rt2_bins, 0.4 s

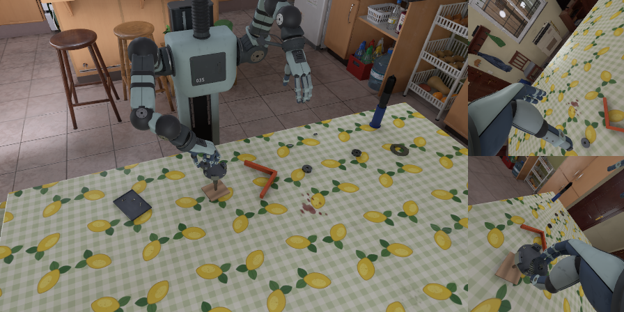R 549 -142 153, 0 1 -100, 4 100 1, 31, tips 13 18 104, 20 63 105, 6 62 105, -8 36 47. L 550 138 361, 0 0 -100, -100 0 0, 81, tips 13 10 103, 18 -89 104, 3 -89 105, -11 -90 102. Base. Camera 1289 -321 882, -69 26 -68, 34 94 1

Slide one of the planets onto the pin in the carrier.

0 128 129 122 128 128 129 203 128 128 128 128 128 128 128 128 128 128 128 128 128 128 128 128 128 128 0 128 128 128 128 128 128 128 128 128 128 128 128 128 128 128
